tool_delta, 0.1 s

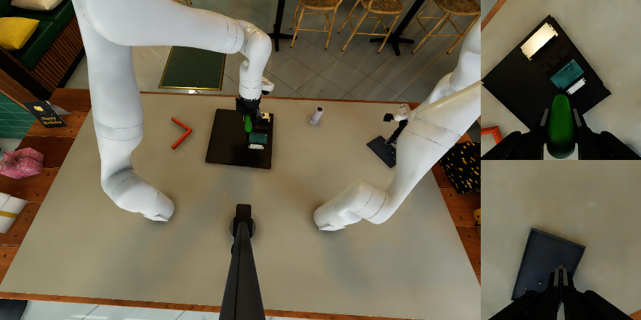R 690 756 478, 0 100 0, 64 0 77, 2. L 35 623 494, 1 100 0, 69 -1 -73, 31. Camera 805, 0 89 45, 100 0 0

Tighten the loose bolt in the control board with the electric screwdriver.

R500500500500500500499 L499499506500500501490
